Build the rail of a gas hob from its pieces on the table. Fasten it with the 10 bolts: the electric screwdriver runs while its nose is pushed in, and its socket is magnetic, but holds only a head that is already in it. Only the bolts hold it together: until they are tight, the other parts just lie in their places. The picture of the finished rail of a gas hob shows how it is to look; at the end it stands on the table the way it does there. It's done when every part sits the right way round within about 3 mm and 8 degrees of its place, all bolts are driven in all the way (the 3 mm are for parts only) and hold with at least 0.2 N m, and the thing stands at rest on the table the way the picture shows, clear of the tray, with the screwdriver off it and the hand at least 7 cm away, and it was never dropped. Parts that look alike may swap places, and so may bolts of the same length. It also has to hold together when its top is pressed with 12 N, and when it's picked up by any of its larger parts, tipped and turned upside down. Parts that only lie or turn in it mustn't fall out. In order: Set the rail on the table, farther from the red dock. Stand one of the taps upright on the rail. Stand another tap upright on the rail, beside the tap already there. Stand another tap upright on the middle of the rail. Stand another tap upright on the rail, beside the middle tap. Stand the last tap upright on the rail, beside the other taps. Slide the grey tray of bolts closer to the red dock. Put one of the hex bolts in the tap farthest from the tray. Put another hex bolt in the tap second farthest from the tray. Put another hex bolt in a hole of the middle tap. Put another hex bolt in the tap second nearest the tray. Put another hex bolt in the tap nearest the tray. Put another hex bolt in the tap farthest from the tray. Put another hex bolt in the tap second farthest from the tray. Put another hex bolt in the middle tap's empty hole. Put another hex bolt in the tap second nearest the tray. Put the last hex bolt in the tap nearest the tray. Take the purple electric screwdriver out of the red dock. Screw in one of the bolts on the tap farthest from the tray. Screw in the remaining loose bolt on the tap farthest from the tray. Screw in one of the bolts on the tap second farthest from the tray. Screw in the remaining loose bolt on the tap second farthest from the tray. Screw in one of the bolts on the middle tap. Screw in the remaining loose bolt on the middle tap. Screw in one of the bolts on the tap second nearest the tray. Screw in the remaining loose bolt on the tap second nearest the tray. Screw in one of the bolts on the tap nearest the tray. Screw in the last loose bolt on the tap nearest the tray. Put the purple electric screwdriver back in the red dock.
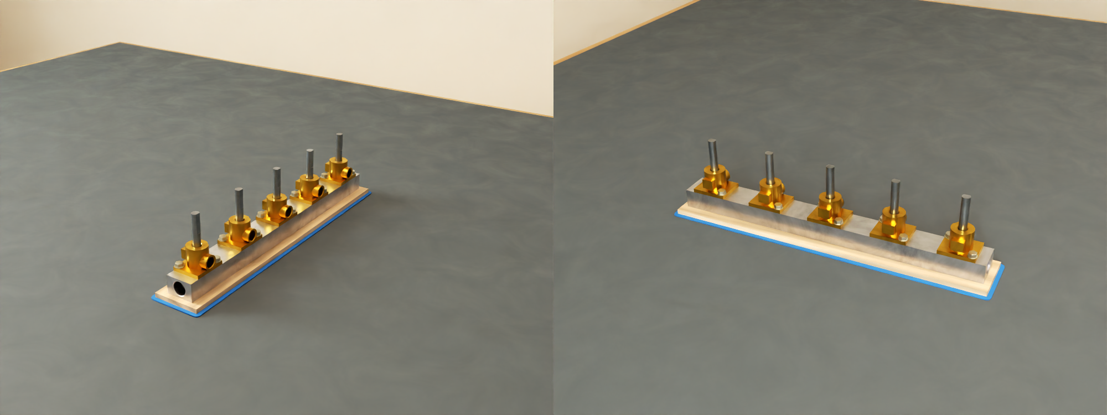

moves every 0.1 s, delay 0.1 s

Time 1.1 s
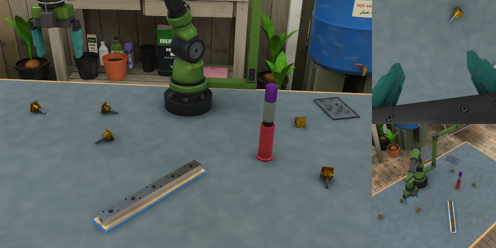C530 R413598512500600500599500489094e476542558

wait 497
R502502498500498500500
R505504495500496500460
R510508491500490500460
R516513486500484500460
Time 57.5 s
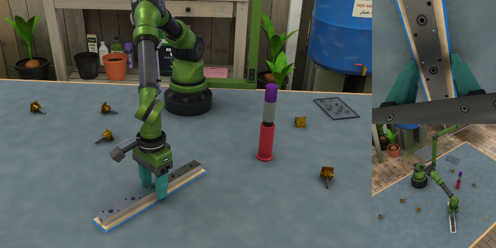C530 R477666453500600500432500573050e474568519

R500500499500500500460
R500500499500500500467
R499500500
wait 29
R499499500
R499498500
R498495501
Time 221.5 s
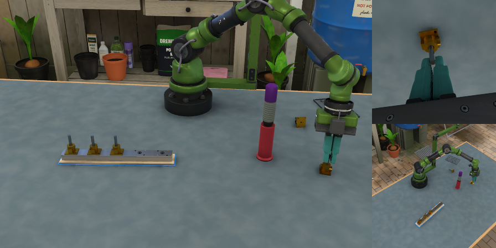C530 R591657472495598480598501478007e551569540

hold
hold
hold
hold
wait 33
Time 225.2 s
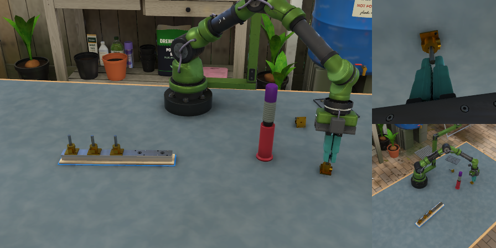C530 R591657473495598480598501478007e551568540

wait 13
R500500500500500500520
hold
hold
hold
hold
hold
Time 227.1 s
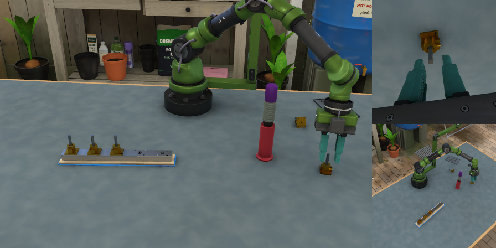C530 R591657473495598480598501478027e551568540

hold
R500500501501505499500e497499496
R500501501502511497500e494499493
R500502502503520495500e492500490
R500503504504528494500e491501488
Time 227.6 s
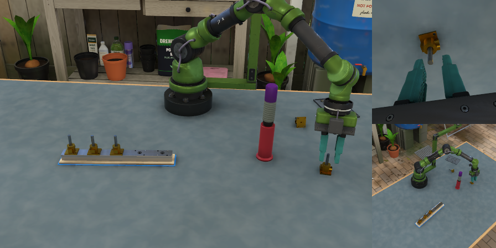C530 R591658473496598482595498467027e549568539

R500503505505533494500e490502486
R500503505506534495500e490503486
R501503504506535495500
R501504504506535496500
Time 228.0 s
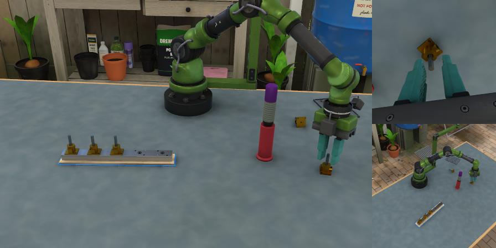C530 R591659475497600491568496427027e546569533

R501504504505532497500
R501502504504527498473
R501500503503517498500
hold
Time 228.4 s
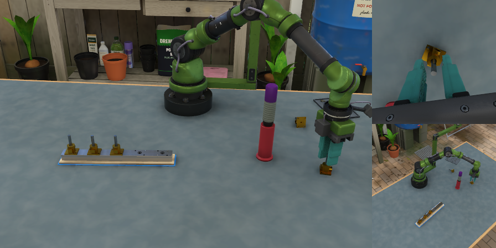C530 R591660477499600499530500405027e546571532

hold
hold
hold
hold
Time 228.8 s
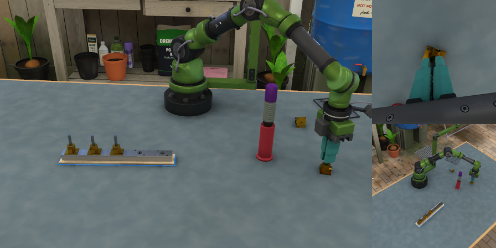C530 R591660477500600500528500404007e546571532

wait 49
R499498499
R498495498
R496489496500498500500
R492484494500496500500
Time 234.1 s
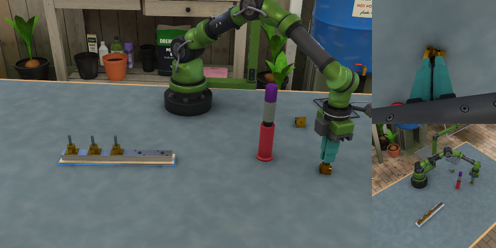C530 R591659476500600500528500404007e546571532

R484479492500492500500
R476477491500488500500
R466478490500485501500
R459479490501482501500
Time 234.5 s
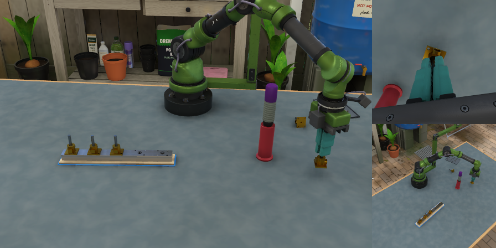C530 R584651473500600500539500408007e541566532

R453480490501480500500
R450482491500480500500
R448486493500480500500
R447489495500479501500
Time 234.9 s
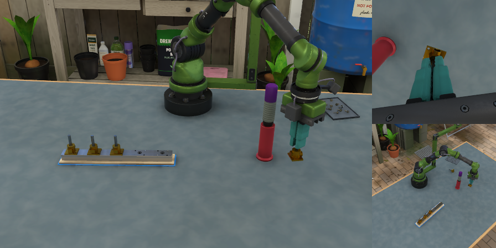C530 R565642469500600500563500422007e529557532

R447492495500479501500
R448493497500479500500
R447494501501479500500
R447494505501479501500
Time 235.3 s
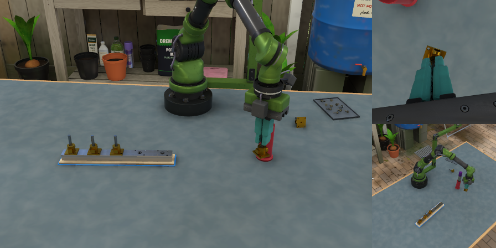C530 R542639467500600500584500445007e517551534

R448496508500479501500
R449499510500480500500
R450501512501480500500
R450502513501479500500
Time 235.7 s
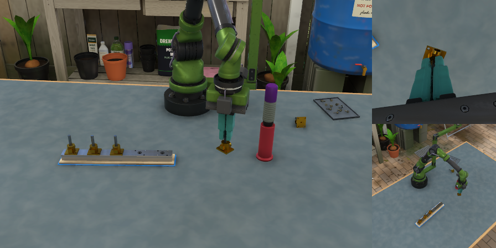C530 R519637470500600500596500474007e507546539

R450503515500479500500
R450503518500479501500
R451505518500479501500
R452507517501479500500
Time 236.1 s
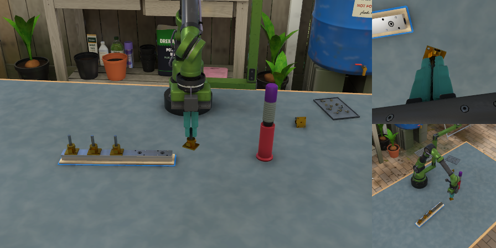C530 R498638477500600500600500504007e499543545

R453508518501480500500
R455510520500481500500
R461512520500484500500
R467513518500488501500
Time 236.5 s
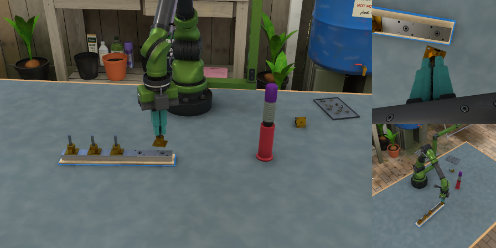C530 R477642485500600500594500534007e493542548

R475513514500492501500
R482513510500495500500
R490513505500497500500
R496512502
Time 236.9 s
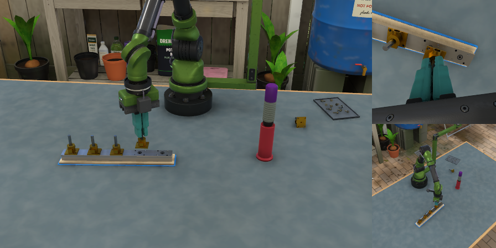C530 R466648491500600500589500546007e489543548

R499509500
R499507499
hold
hold
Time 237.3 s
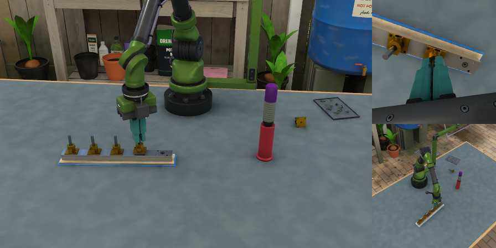C530 R465652491500600500588500547007e488544545

hold
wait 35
R500501500
R499501500
R498501500
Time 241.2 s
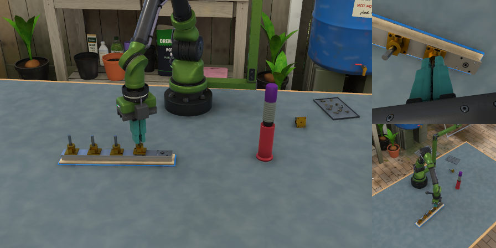C530 R465653491500600500588500547007e488544545

R498501499
R500501500
R503500501
R501500501
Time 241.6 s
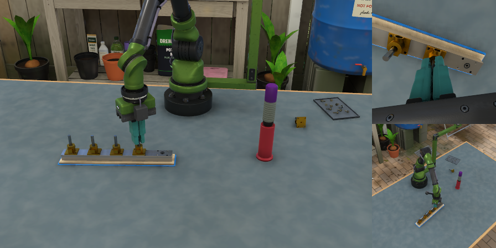C530 R464653491500600500588500547007e487544545

R497501499
R498501499
R502501501
hold
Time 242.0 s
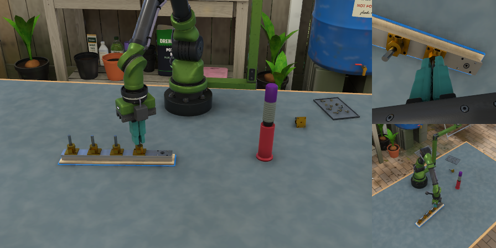C530 R464653491500600500588500547007e487544544

R500501500
R499501500
hold
hold
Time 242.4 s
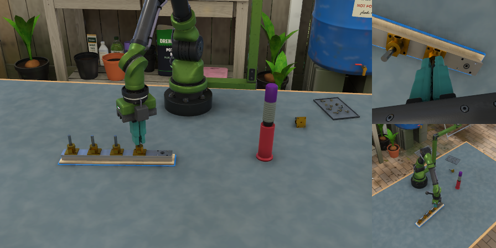C530 R464654491500600500588500547007e487544544

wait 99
R500501500500500500515
hold
hold
hold
hold
